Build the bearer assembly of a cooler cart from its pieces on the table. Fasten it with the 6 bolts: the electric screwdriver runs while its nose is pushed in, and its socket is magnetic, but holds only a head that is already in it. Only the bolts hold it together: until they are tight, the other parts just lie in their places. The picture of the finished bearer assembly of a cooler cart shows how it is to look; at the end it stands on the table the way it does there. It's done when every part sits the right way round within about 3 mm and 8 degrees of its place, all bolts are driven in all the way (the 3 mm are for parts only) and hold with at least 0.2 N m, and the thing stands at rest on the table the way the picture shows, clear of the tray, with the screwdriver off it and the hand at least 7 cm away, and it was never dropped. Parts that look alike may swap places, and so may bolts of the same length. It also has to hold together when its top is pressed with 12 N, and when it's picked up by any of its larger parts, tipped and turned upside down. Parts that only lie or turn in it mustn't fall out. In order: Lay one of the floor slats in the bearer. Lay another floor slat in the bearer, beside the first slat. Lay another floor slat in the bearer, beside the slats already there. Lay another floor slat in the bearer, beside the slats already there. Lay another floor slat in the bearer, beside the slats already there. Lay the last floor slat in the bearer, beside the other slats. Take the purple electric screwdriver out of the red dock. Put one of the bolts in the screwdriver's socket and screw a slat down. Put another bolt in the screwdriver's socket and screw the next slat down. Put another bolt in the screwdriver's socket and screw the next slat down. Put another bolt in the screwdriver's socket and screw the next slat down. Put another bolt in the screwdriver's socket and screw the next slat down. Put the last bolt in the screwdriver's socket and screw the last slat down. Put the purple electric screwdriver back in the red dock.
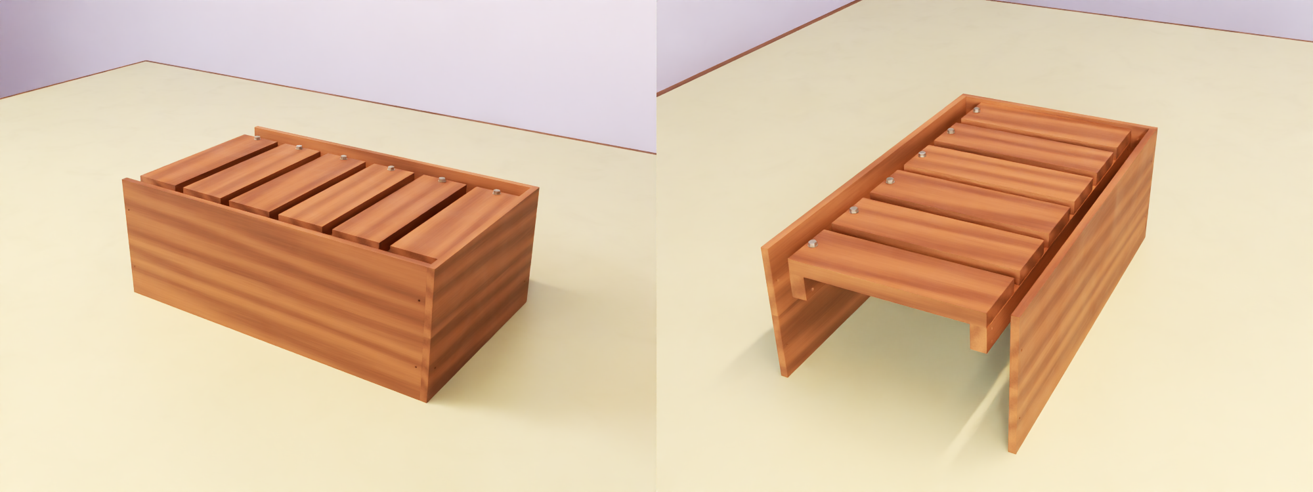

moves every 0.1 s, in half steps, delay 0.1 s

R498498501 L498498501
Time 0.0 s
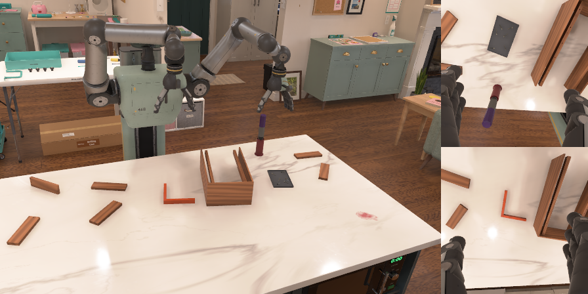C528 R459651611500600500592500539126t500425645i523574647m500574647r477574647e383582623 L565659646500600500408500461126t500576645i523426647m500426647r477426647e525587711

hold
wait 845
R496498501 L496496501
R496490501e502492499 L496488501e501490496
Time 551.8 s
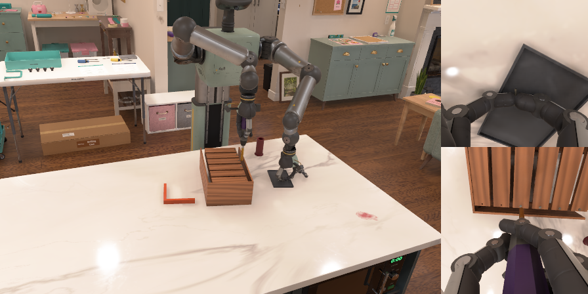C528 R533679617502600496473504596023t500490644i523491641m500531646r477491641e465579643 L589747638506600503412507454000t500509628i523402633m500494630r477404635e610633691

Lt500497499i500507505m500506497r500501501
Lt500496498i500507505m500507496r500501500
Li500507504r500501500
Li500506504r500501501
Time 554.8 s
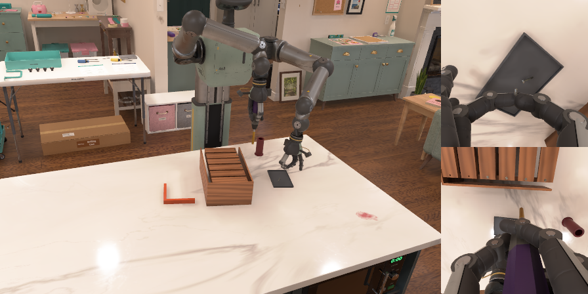C528 R547670646502600495473505596023t500490644i523492641m500531646r477491641e475573649 L588730641482598494426483435000t500509628i523422645m500495630r477419644e629626705

R539472579 L483438530497452560500
R530476566 L479442535500454563500
R520482546501500498500 L475446541506458564500
R510490524 L472454544510464566500
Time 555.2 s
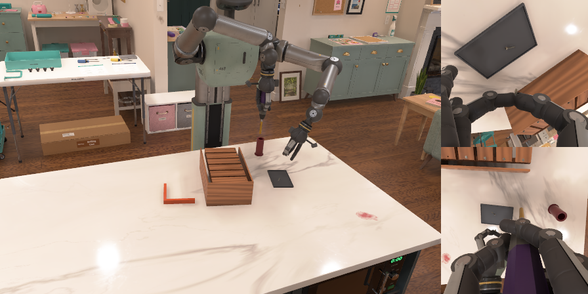C528 R557665662501600495473505596023t500490644i523492641m500531646r477491641e485569654 L584716646447582478467457416000t500509628i523422645m500495630r477422645e645631730

R500494508 L465462546513466567500
L463472547515470567500
L461482553517476568500
L461494559519480568500
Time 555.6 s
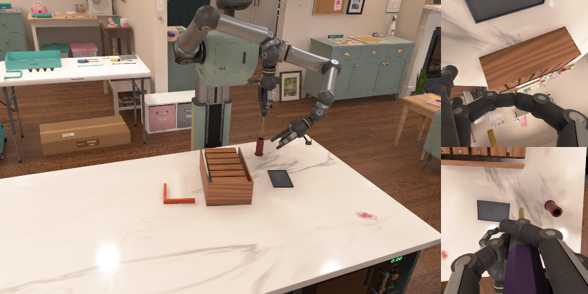C528 R558664665502600495473505596023t500490644i523492641m500531646r477491641e486569655 L577707656421552467512460409000t500509628i523422645m500495630r477422645e650640750

L459506559522484571500
L455512551520488566500e482558532
L450516533515492553500
L446518519512496537500
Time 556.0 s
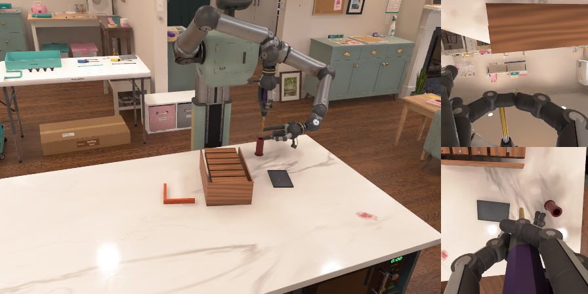C528 R558664665502600495473505596023t500490644i523492641m500531646r477491641e486569655 L569706667409515462537487408000t500509628i523422645m500495630r477422645e648651762

Ri500500501 L449510501506498521500
L458504494m500506497
L471500493
L480502496
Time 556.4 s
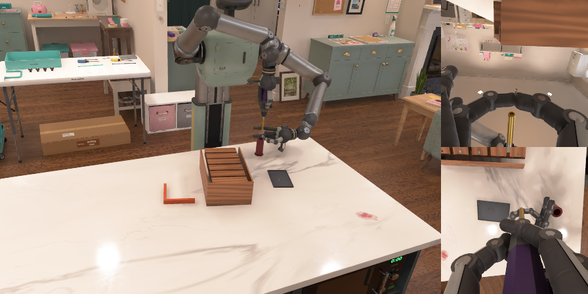C528 R558664665502600496473505596023t500490644i523492642m500531646r477491641e486569655 L559708668408500460540499408000t500509628i523422645m500495630r477422645e644660761

Ri500499499
hold
hold
L498498501
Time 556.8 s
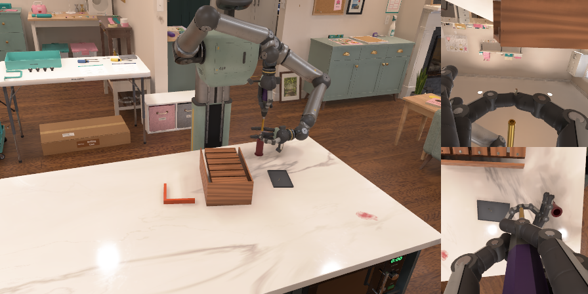C528 R558664665502600496473505596023t500490644i523491641m500531646r477491641e486569655 L557708667408500460540499408000t500509628i523422645m500495630r477422645e643661760

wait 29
Rr500501500
hold
hold
hold
Rr500500501
hold
hold
Rr500499500
Rr500499499
hold
hold
hold
hold
hold
hold
hold
hold
hold
R498496501500498500500
R499496502500482500500 L498492501
R501496502500460500500 L498486501
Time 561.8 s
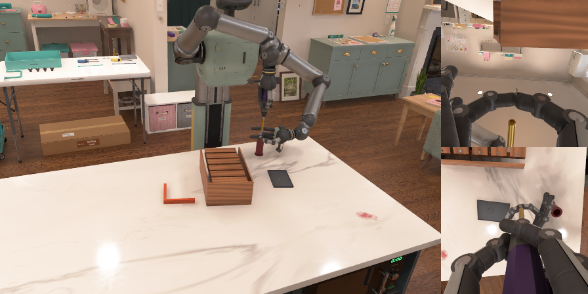C528 R558664665502600496471505595023t500490644i523491641m500531646r477491641e486569655 L557708667408500460540499408000t500509628i523422645m500495630r477422645e643661760

R501496502500450500500 L497478503
R501496502501448498500 L497472503
R499498504501464498500 L497474503
L497480503
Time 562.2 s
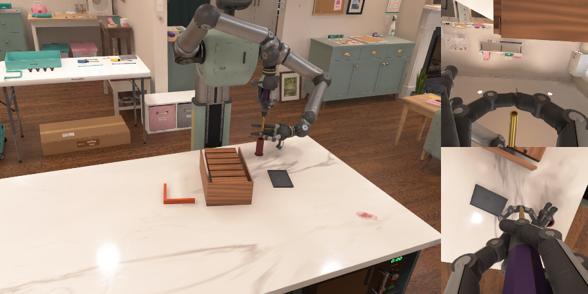C528 R559664666504600497439505579023t500490644i523491641m500531646r477491641e486568656 L557704668408500460540499408000t500509628i523422645m500495630r477422645e644659761

L497486503
L498492501
R498496501
hold
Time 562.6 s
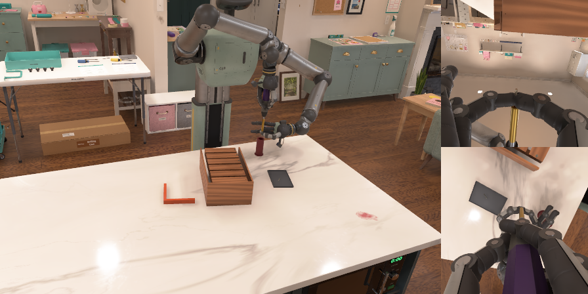C528 R559664666504600497437505578023t500490644i523491641m500531646r477491641e486568656 L557701668408500460540499408000t500509628i523422645m500495630r477422645e645657762

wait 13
L496496499
L496494499499500502500
hold
L498494501499500502500
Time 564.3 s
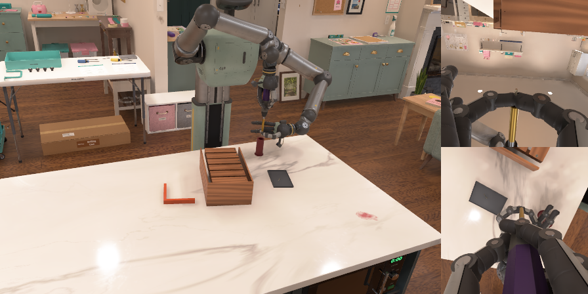C528 R559664666504600497437505578023t500490644i523491641m500531646r477491641e486568656 L557701668408500460540499408000t500509628i523422645m500495630r477422645e645658762

L498488499497500503500
L498488501497500503500
L498494501
hold
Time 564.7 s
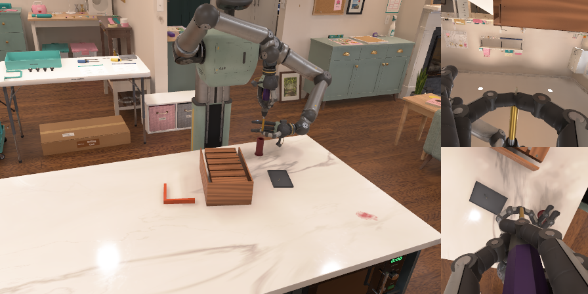C528 R559664666504600497437505578023t500490644i523491641m500531646r477491641e485568656 L557700668408497460540499408000t500509628i523422645m500495630r477422645e645658762

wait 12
L498500501
L499504502501500498500
L499504502503500497500
hold
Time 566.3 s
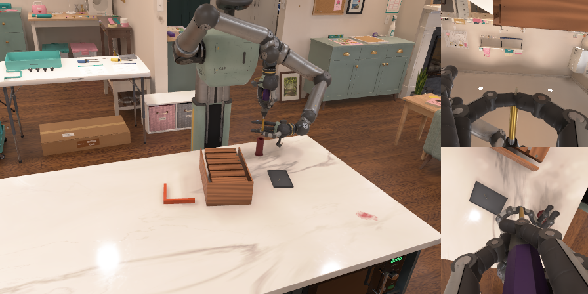C528 R559664666504600497437505578023t500490644i523491641m500531646r477491641e486568656 L557700668408498460540499408000t500509628i523422645m500495630r477422645e645658762

hold
hold
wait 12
L498496501498500501500
L496494501
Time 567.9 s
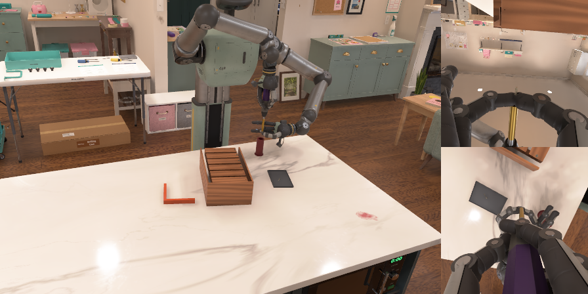C528 R559664666504600497437505578023t500490644i523491641m500531646r477491641e486568656 L557700668408499460540500408000t500509628i523422645m500495630r477422645e645658762

L496492501499500502500
L498492501499500502500
L498496501
hold
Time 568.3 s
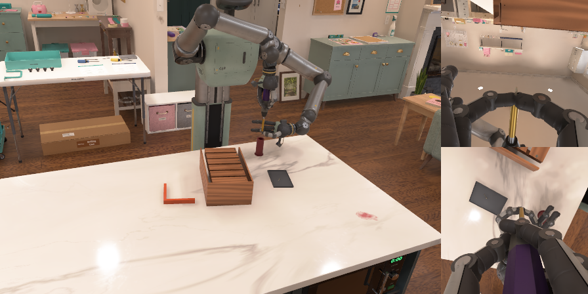C528 R559664666504600497437505578023t500490644i523491641m500531646r477491641e486568656 L557699668408497460540499408000t500509628i523422645m500495630r477422645e645658762

hold
hold
hold
hold
hold
hold
hold
hold
Rt500525486
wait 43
Lt500497498m500504498
Lt500499500m500501500
Lt500501500m500499500
hold
Lt500502500m500498500
Lt500502500
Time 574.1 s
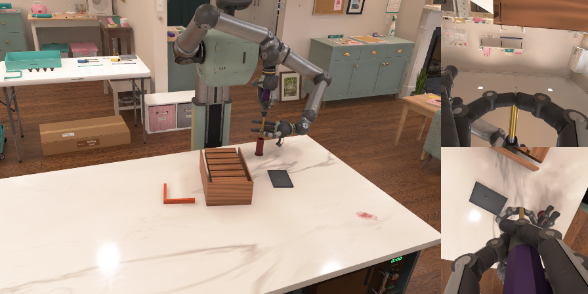C528 R559664666504600497437505578023t500490644i523491641m500531646r477491641e486568656 L557699668408497460540499408000t500509628i523422645m500494630r477422645e645658762

Lt500505500m500496500
Lt500505500
Li500494497m500496500r500494497
Lt500501500i500486492r500486492
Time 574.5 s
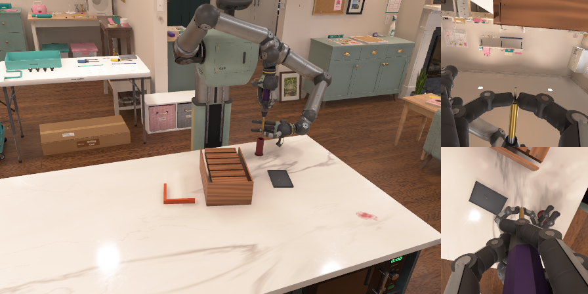C528 R559664666504600497437505578023t500490644i523491641m500531646r477491641e486568656 L557699668408497460540499408004t500513628i523422645m500491630r477422645e645658762

Li500486492r500483490
Li500487491r500487491
Li500489492r500488491
L499500502i500491493r500491493
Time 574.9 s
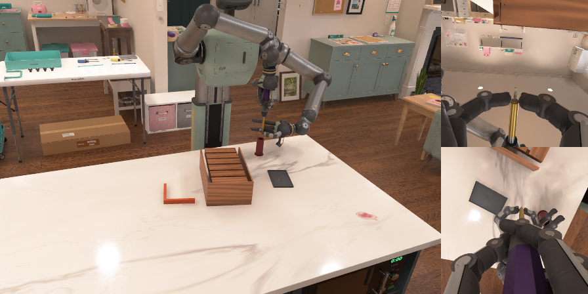C528 R559664666504600497437505578023t500490644i523491641m500531646r477491641e486568656 L557699668408497460540499408008t500514628i523408637m500489630r477407637e645658762

L503500503
L514500510i500496497
R496496499 L527498514499500498500r500499499
R492492491e496494505 L538494513495500490500
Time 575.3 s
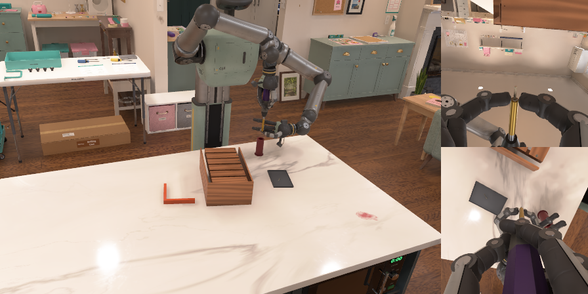C528 R559664666504600497437505578023t500490644i523491641m500531646r477491641e486568656 L559700668408497460540499408008t500514628i523399630m500488630r477398630e645657763

R486488477500504500500 L543490504487500479500
R480484456500508500500 L539486489477504464500
R472482435500512500500 L530484471469506451500
R464484418500514500500 L522488456463510441500
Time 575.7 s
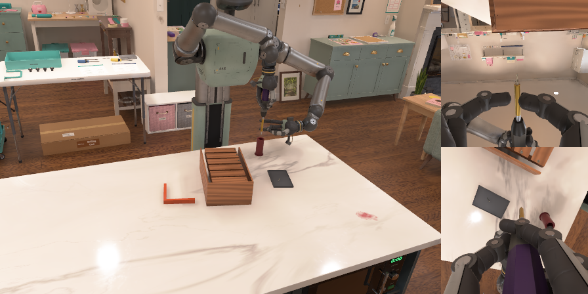C528 R557663660504600497440505580023t500490644i523491641m500531646r477491641e482567655 L568698669408507461538484409008t500514628i523398629m500488630r477398629e648650766

R461488409500516500500 L515496450461514436500
R459494406500516500500 L513500452463518437500
R458500404500516500500 L514508454463522435500
R459506406500516500500e483512487 L515516457467526438500e498462430
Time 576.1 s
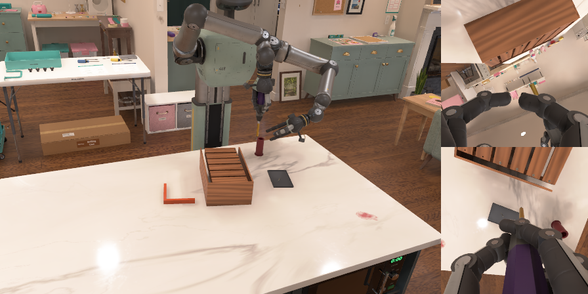C528 R550661640504600497449505586023t500490644i523491641m500531646r477491641e474568652 L572698659415537463513446417008t500514628i523398629m500488630r477398629e650642757

R459512406498518501500 L515520457470530439500
R460520404498518501500 L513524458472534439500
R461528409498516499500 L507530462474538442500
R464536418498516499500 L506534466477542443500
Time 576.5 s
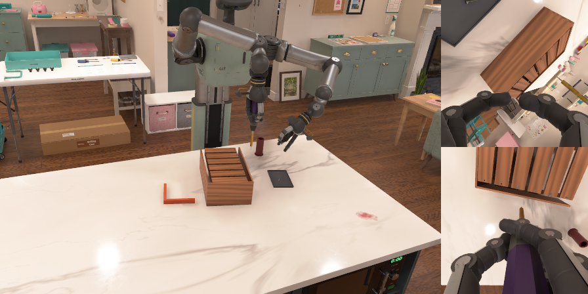C528 R541664620502600496461504592023t500490644i523491641m500531646r477491641e471572649 L576703649431565468467432434008t500514628i523398629m500488630r477398629e649634742

R470542434498514499500 L505538470482546442500
R480542456500510500500 L504540474486548443500
R485536475500508500500 L503542478487552446500
R492524491e500528485 L501544482492554450500
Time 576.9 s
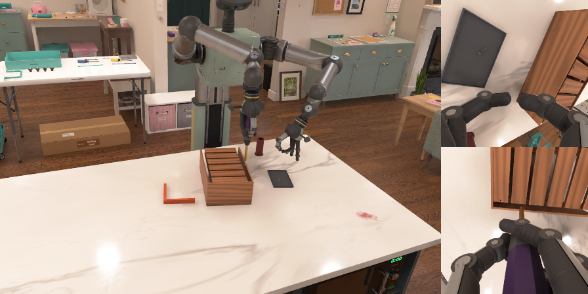C528 R535674604502600496470504595023t500490644i523491641m500531646r477491641e471579644 L578713642454586477423448463008t500514628i523398629m500488630r477398629e642628723

R496512499498502499500 L500546485497558449500
R498504501 L497546489502558451500
R497500503 L497550491506558454500
R499500504 L497552491508552459500
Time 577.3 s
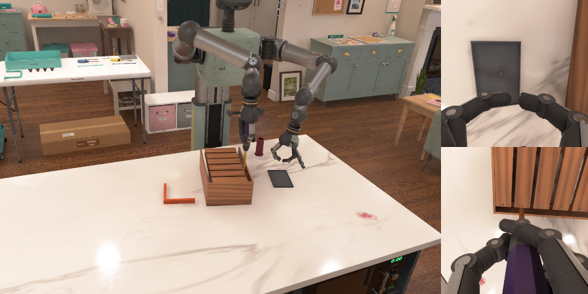C528 R534678602502600495472505596023t500490644i523491641m500531646r477491641e470583642 L579724639481597489402481503008t500514628i523398629m500488630r477398629e628622705

L496554493508544467500
L497552497507532477500
L498546499504518487500
L499532502500508494500
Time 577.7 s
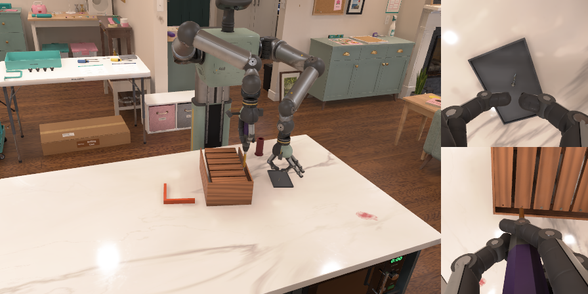C528 R534679602502600495472505596023t500490644i523491641m500531646r477491641e470583642 L579735637503600498407503536008t500514628i523398629m500488630r477398629e611624691

L501518504499502498500
L501508504
R499496504
hold
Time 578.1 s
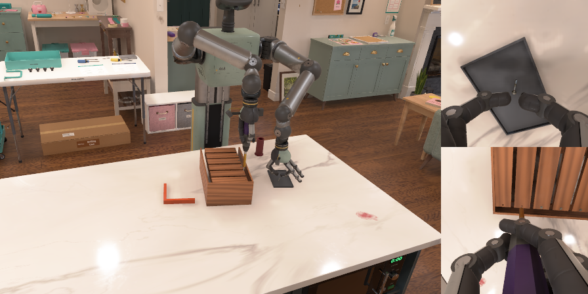C528 R535678603502600495472505596023t500490644i523491641m500531646r477491641e470583642 L580741637506600498408506539008t500514628i523398629m500488630r477398629e608627690

hold
hold
hold
hold
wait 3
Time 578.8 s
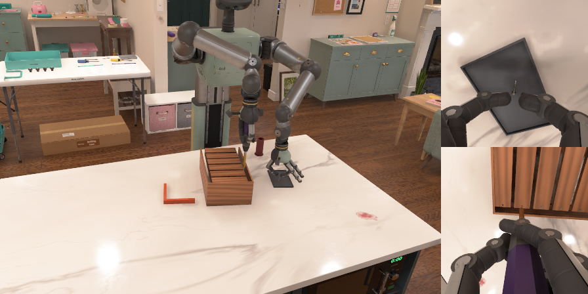C528 R534678603502600495472505596023t500490644i523491641m500531646r477491641e470583642 L579741637506600498408506539008t500514628i523398629m500488630r477398629e608627690

hold
hold
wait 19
Ri500499499
R499498504
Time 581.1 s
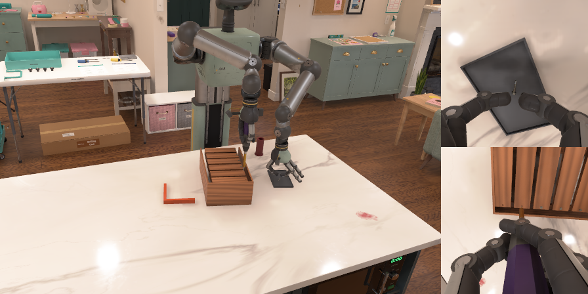C528 R534678603502600495472505596023t500490644i523491641m500531646r477491641e470583642 L579741637506600498408506539008t500514628i523398629m500488630r477398629e608627690

R500502506
R500504506
R501506504
R501506504i500500501
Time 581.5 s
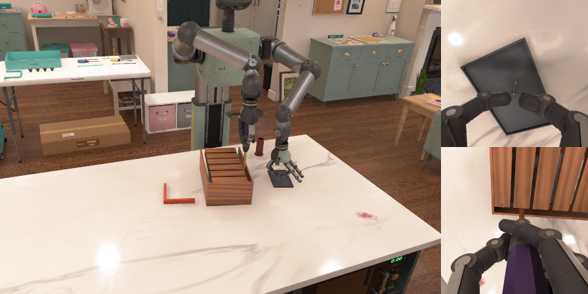C528 R535680603502600496472505596023t500490644i523491641m500531646r477491641e470584642 L579741637506600498408506539008t500514628i523398629m500488630r477398629e608627690

R499504504
R499502502
Ri500499499
R499500504
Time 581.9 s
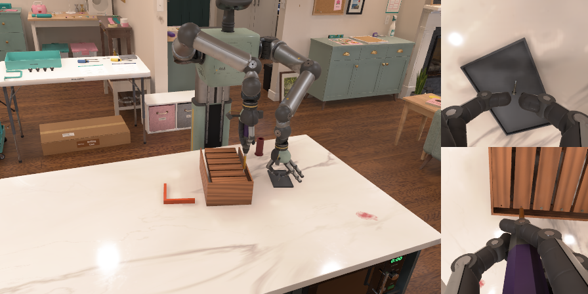C528 R535681603502600495472505596023t500490644i523492642m500531646r477491641e470584641 L579741637506600498408506539008t500514628i523398629m500488630r477398629e608627690

hold
R497500503
hold
R499500504
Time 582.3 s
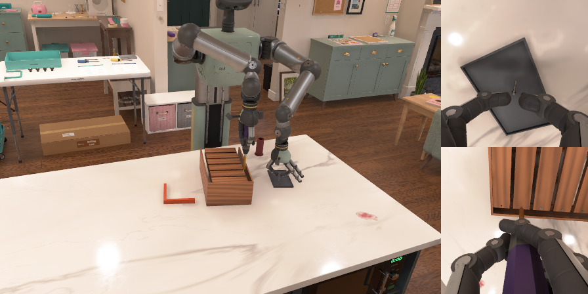C528 R535682603502600495472505596023t500490644i523491641m500531646r477491641e470585641 L579741637506600498408506539008t500514628i523398629m500488630r477398629e608627690

R499500504
R499502504
R499504504
R499506504
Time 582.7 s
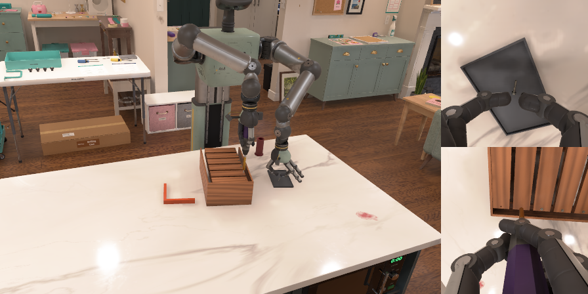C528 R534683603502600495472505596023t500490644i523491641m500531646r477491641e470585641 L579741637506600498408506539008t500514628i523398629m500488630r477398629e608627690

R499506504
R499504504
hold
hold
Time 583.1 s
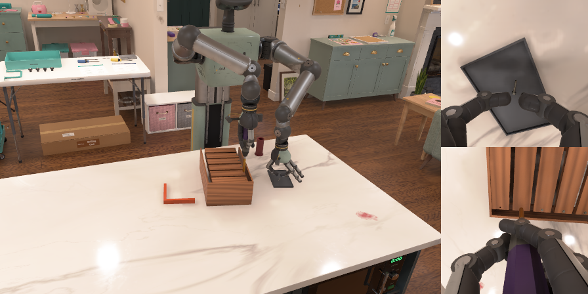C528 R534685603502600495472505596023t500490644i523491641m500531646r477491641e470586641 L579741637506600498408506539008t500514628i523398629m500488630r477398629e608627690

R499498502
hold
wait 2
R499504504
R499508504
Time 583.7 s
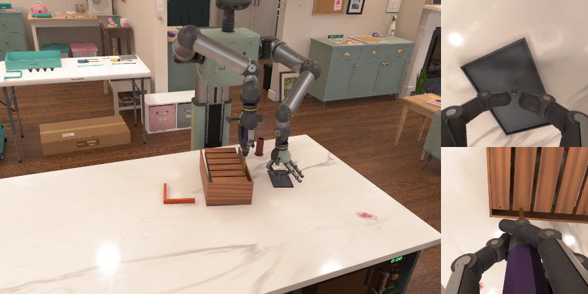C528 R534685603502600495472505596023t500490644i523491641m500531646r477491641e470586641 L579741637506600498408506539008t500514628i523398629m500488630r477398629e608627690

R499508504
R499508502
R499508502
R499508504
